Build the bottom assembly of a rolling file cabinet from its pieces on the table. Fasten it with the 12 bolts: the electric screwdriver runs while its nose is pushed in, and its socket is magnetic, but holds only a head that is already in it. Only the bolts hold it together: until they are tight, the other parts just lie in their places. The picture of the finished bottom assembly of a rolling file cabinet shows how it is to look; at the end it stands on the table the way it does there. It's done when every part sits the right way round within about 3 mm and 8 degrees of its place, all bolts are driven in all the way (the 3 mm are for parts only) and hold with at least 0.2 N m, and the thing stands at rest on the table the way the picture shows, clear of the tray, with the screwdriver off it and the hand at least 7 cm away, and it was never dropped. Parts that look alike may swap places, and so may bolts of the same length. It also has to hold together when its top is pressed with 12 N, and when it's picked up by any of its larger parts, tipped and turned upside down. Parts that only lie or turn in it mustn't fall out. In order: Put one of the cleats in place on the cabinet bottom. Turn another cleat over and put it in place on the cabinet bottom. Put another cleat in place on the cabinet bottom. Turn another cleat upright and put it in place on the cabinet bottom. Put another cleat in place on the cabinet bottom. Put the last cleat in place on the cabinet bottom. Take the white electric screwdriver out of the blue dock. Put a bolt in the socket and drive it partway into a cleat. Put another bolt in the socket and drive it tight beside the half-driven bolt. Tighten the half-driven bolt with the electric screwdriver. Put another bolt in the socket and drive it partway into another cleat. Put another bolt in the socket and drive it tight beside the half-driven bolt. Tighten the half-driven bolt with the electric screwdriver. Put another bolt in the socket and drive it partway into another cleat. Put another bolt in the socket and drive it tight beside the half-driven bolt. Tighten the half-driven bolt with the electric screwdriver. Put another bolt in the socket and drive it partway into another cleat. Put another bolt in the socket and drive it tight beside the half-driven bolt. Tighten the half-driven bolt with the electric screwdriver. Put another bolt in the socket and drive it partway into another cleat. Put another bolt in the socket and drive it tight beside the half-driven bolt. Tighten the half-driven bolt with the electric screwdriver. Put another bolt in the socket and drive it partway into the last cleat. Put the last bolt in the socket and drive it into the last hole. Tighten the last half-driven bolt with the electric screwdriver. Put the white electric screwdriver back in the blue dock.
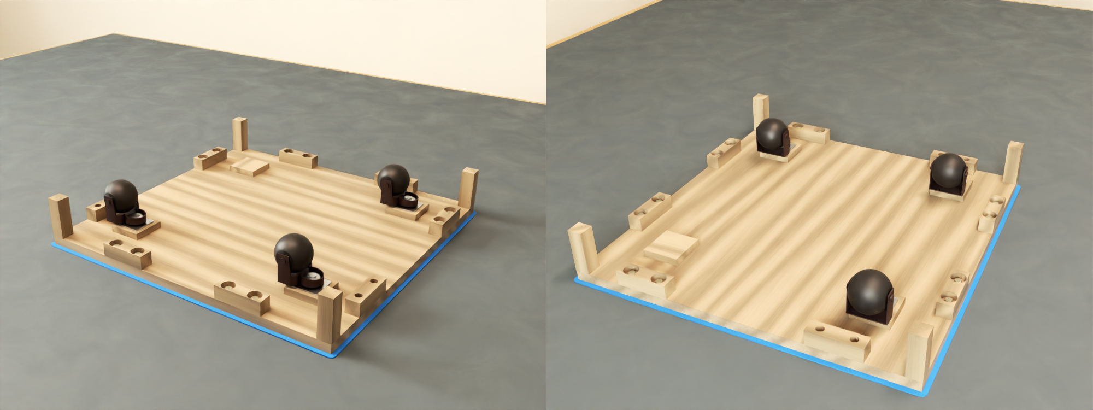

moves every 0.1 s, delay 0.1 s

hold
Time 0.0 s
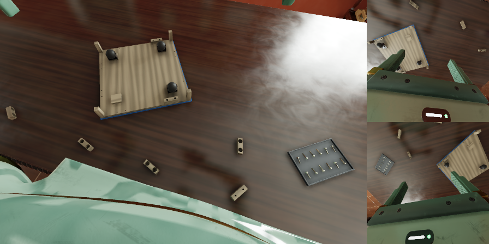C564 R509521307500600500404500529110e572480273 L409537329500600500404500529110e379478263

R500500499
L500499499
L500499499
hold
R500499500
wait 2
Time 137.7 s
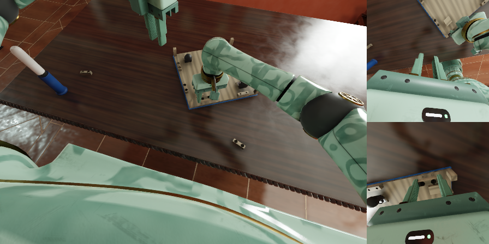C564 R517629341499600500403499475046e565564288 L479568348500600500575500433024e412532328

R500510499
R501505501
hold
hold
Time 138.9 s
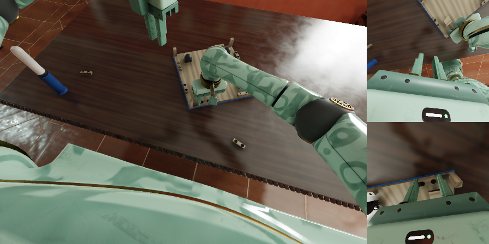C564 R517634342499600501403499475046e564567287 L479568349500600500574500433024e412532328

hold
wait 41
R501501500500500500514
R501501500500500500508
R500501500
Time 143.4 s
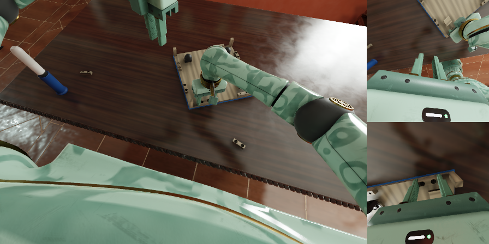C564 R517634342499600501403499474051e564567287 L479568349500600500574500433024e412532328

hold
R499496500
R500487500
R505481494500504501508
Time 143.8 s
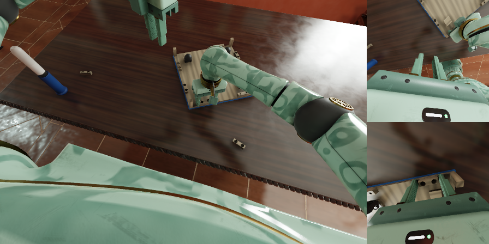C564 R517634342499600501403500474054e564566287 L479568348500600500574500433024e412532328

R514482480500512500500
R522488467499520500500
R526493459499525500500
R528497456499526500500
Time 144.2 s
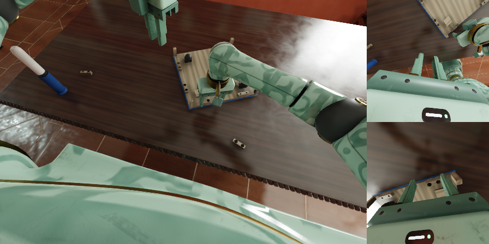C564 R522627335499600501400499490062e576565285 L479568349500600500574500433024e412532328

R528499455499526500500
R528500454498526500500
R528500453498527500500
R527501456499525500500e534501471
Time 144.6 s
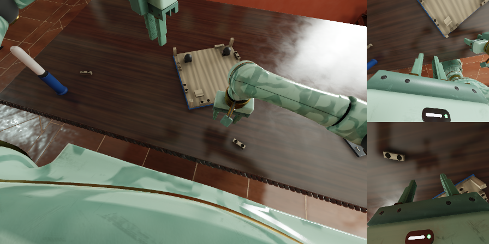C564 R534626316499600501404499528062e595565275 L479568349500600500574500433024e412532328

R523502462499522500500
R518502470498517500500
R511501481499510500500
R505501490499505500500
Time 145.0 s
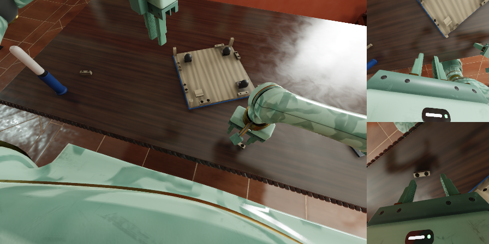C564 R544626301499600501418499557062e607564264 L479568348500600500574500433024e412531328

R501501496
hold
R500500499
hold
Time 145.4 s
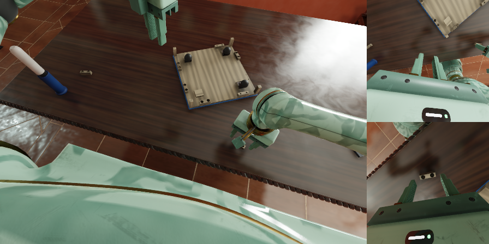C564 R545627298499600500420499560062e608564262 L479568348500600500575500433024e412531328

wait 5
R501503500
R502509500500501499500
R502514500
R501516500
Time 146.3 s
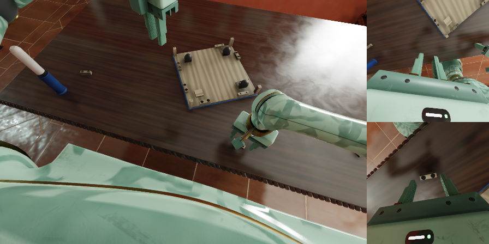C564 R546629298500600500421500561062e608565262 L479568348500600500574500433024e412531328

R500515500501500500500
R500512500
R500509500
hold
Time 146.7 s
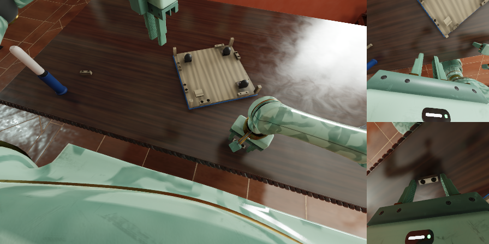C564 R546635298500600500421500561062e607568261 L479568348500600500574500433024e412531328

hold
R500499499500500500460
R500500499500500500460
R500500499500500500460
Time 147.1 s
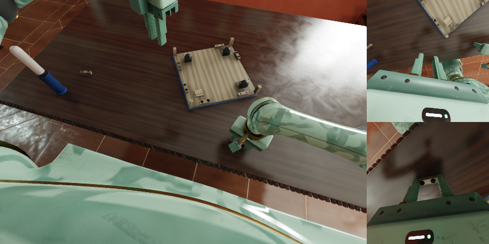C564 R546636298500600500421500561045e607569260 L479568348500600500574500433024e412532328

R500500500500500500490
R500500500500500500490
R500500500500500500490
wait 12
R500494500
R501485501
R506476505
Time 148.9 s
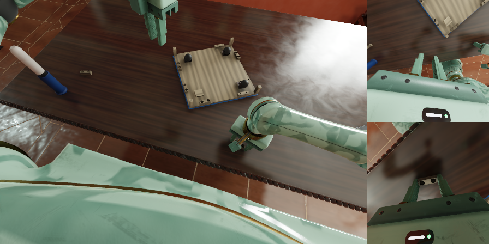C564 R546635298500600500421500561046e607568261 L479568348500600500574500433024e412532328

R513471510
R521472518
R527478526
R530482531
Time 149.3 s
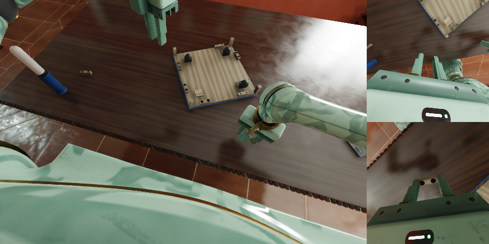C564 R551624303500600500421500561046e611561262 L479568348500600500574500433024e412532328

R531484531
R528485528
R525486523
R518489516
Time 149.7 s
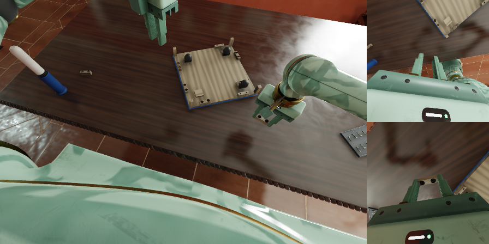C564 R564617316500600500421500561046e613555262 L479568348500600500574500433024e412532328

R511493510
R505496505
hold
hold
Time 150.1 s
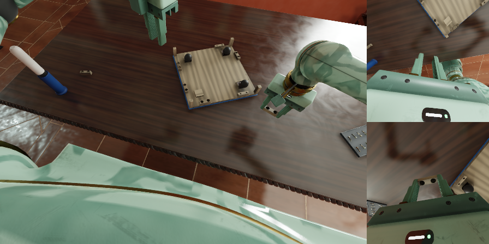C564 R569614321500600500421500561046e613553263 L479568348500600500574500433024e412532328

hold
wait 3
B502499500
B505498500
B509497500
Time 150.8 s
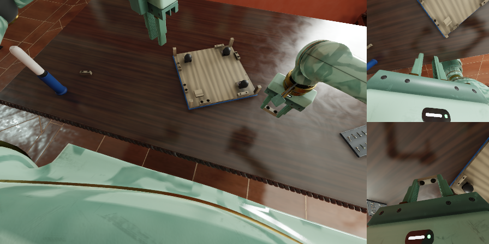C564 R569614321500600500421500561046e613553263 L479568348500600500574500433024e412532328

B513495500
B516494500
R501500500 B518493500
B520492500
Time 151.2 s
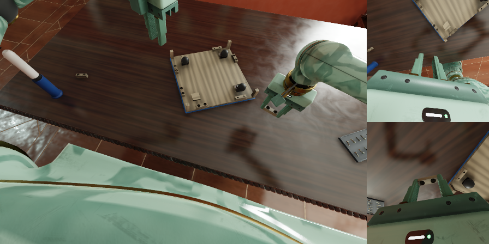C564 R569614321500600500421500561046e613553262 L479568348500600500574500433024e411532327

B522491500
B524491500
B525491500
B524491500
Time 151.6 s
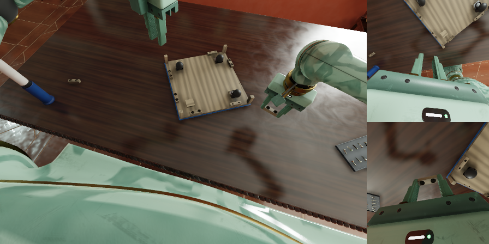C564 R569614321500600500421500561046e612553262 L479568348500600500575500433024e411532327

B523491500
B521492500
B519493500
B517493500
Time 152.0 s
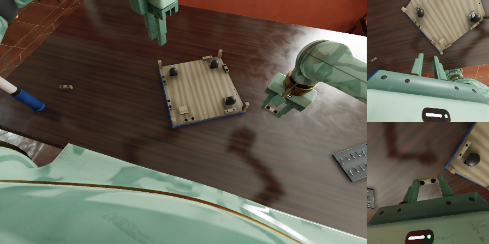C564 R569614321500600500421500561046e612553262 L479568348500600500575500433024e411531327

B514494500
B510496500
B507498500
hold
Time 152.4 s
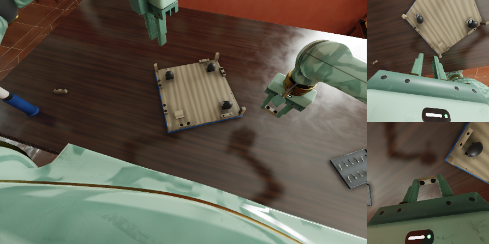C564 R569614321500600500421500561046e613553263 L479568348500600500574500433024e411531327

hold
hold
hold
hold
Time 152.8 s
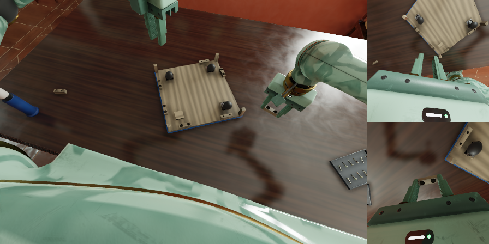C564 R569614321500600500421500561046e613553263 L479568348500600500574500433024e412532328

hold
hold
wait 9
L499500499500500500538
R497500503500502500500 L497501499
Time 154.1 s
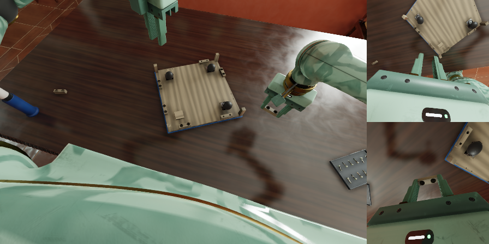C564 R569614321500600500421500561046e613553263 L479568348500600500574500433024e412531328

R494501508500505500500 L493502500499499500500
R489502513500509500500 L484507501499497500500
R484502518500512500500 L474512502498495500500
R480504523501516500500 L464518503497493500500
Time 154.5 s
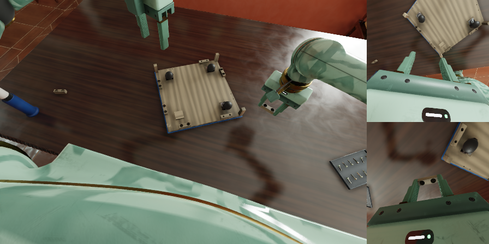C564 R567615324500600500426500567046e610553266 L475570349500600499576500435062e409533327

R478506526501518500500 L457521504497492500500
R477506529501519500500 L455523503497492500500
R476505531501519500500 L456522503496492501500
R477504530501519500500 L457523501496492501500
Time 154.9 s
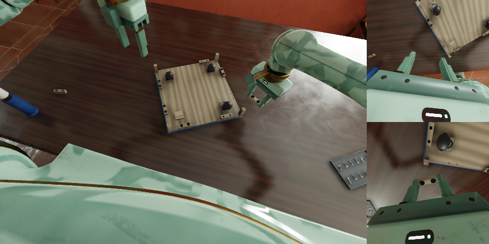C564 R558617335500600500445500583046e600554276 L459578350500600495582497444062e396538320

R479504527501518500500 L456523499497491501500
R482504522501516499500 L455523499497491501500
R485503517501512499500 L454523501496492501500
R490503512501508500500 L454523502496492501500
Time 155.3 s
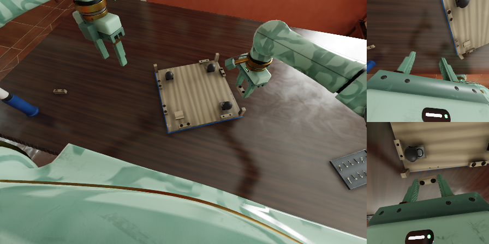C564 R549619347500600500468500595046e587554285 L440588350500599489589495455062e384541310

R495502508501505500500 L453522502497492501500
R498501503 L454521501497492502500
L455521502497492502500
L456522504497491502500
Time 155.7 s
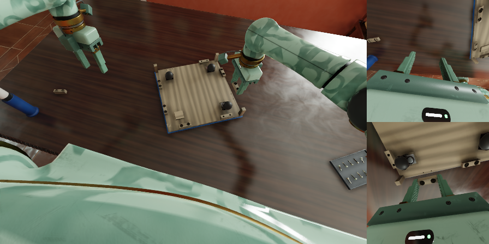C564 R546620351500600500476500597046e582555287 L420598352500599484594494466062e377542302

L455523505497491502500
L455523504497492502500
L455524504497492502500
L456523504497492502500
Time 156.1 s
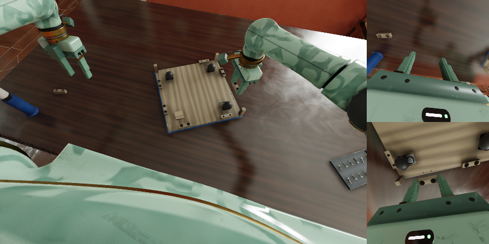C564 R546620351500600501476500597046e582555287 L401608353501598479598495478062e374543299

L457522504497492502500
L456520503497492503500
L454520501497492503500
L458519502497493502500
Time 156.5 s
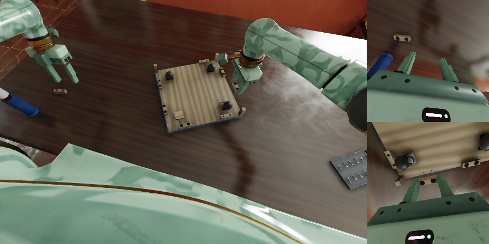C564 R546620351500600501476500597046e582555287 L382618355501596473600497491062e376547300

L465518502498495502500
L477512501499497502500
L488506500500498502500
L493502501
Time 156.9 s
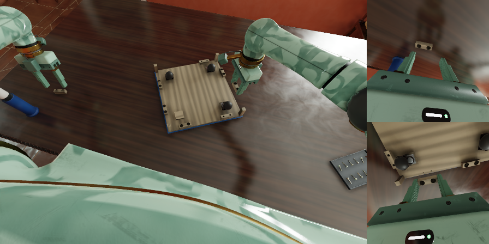C564 R546620351500600501476500597046e582555287 L367625355502595469600498499062e382552304

L495502501500499501500
L497501500
hold
hold
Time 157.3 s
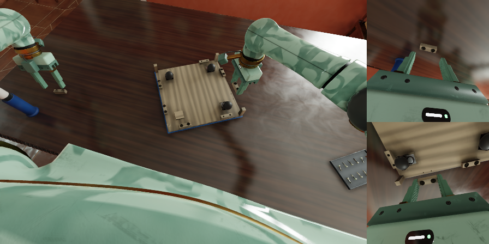C564 R546620351500600501476500597046e582555287 L364627356501595469600499501062e383553306

hold
hold
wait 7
R500503499500500501500
R500511499
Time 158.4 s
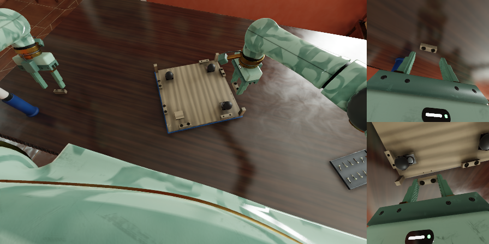C564 R546620351500600501476500597046e582555287 L364626356501595469600500501062e383552306

R501519499
R500523500
R500522500
R500517499
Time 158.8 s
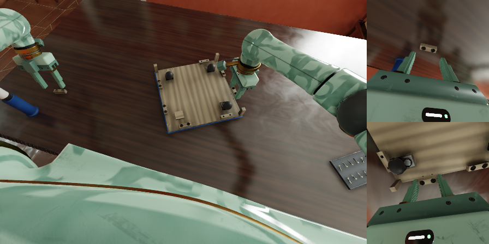C564 R547629351499600500476500597046e580558287 L364626356501595469600500501062e383552306

R500511499
R501506499
R501503500
hold
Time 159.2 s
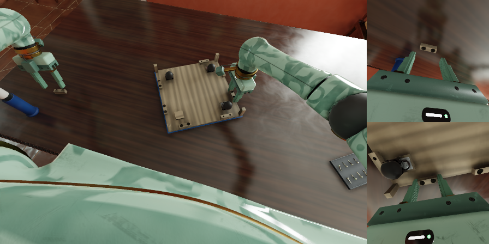C564 R547633350500600500476499597046e578561286 L364626356501595469600500501062e383552306

R500500500500499501500
hold
R501500499500500500500
hold
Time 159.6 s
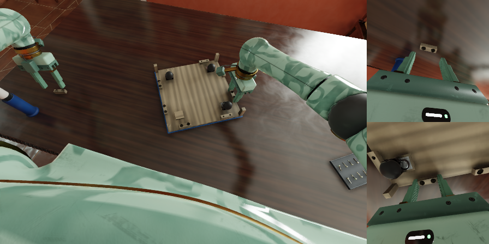C564 R547633351499600500475499597046e578561286 L364626356501595469600500501062e383553306

hold
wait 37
R500499500500500500514
R500499500500500500508
hold
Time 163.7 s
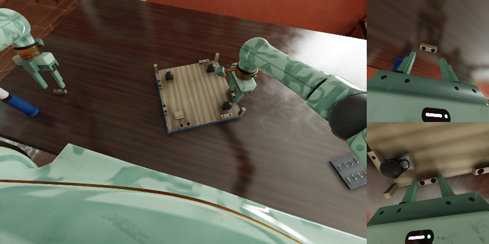C564 R547634350499600500475500597060e578561286 L364626356501595469600500501062e383552306

hold
hold
R500494499
R499486499
